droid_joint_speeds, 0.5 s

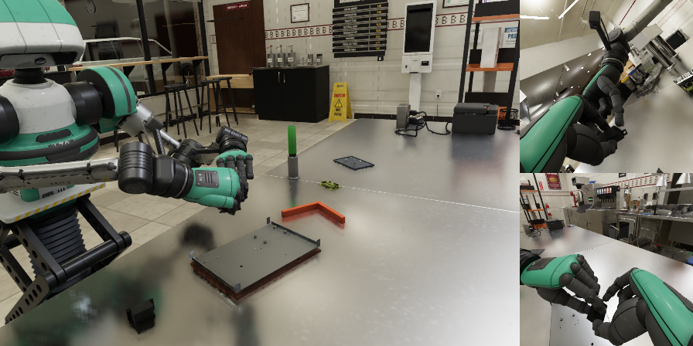R joints 92 28 -85 69 124 -41 -1, 623 41 198, -26 60 -75, 83 54 15, 19, tips 16 23 125, 16 69 125, 7 45 63, -10 43 56, -22 42 51. L joints 41 31 -25 99 78 -42 -37, 615 58 189, 44 -49 -75, -41 63 -66, 3, tips 15 -34 124, 16 -58 126, 7 -45 63, -10 -43 56, -22 -42 51. Torso joints 206. Base. Camera 1054 -490 484, -52 79 -32, 84 54 -6

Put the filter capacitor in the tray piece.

[0.20, 0.31, -0.11, 0.23, -0.05, -0.08, 0.02, 0.69, 0.000, -0.013, 0.000, -0.002, 0.015, 0.001, -0.002, -0.003, 0.020, 0.000, -0.004, 0.012, 0.000, -0.003, 0.012, 0.04, 0.07, -0.04, 0.16, -0.35, -0.12, 0.54, 0.99, 0.000, 0.000, 0.000, 0.000, 0.000, 0.000, 0.000, 0.000, 0.000, 0.000, 0.000, 0.000, 0.000, 0.000, 0.000, -0.003, 0.000, 0.000, 0.000]
